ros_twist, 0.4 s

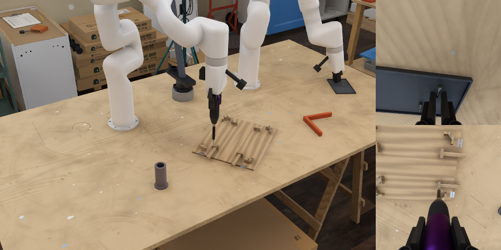R 421 -123 219, 0 1 -100, 59 -81 -1, 35. L 282 702 35, 10 24 -97, -93 37 0, 7. Camera 1516 -924 983, -71 45 -54, 53 85 0

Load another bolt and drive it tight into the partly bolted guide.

right_twist: {linear: {x: -0.001, y: 0.000, z: -0.004}, angular: {x: 0.00, y: 0.00, z: 0.00}}
right_gripper: {position: 0.000}
left_twist: {linear: {x: -0.002, y: 0.001, z: -0.008}, angular: {x: 0.00, y: 0.00, z: 0.00}}
left_gripper: {position: 0.008}
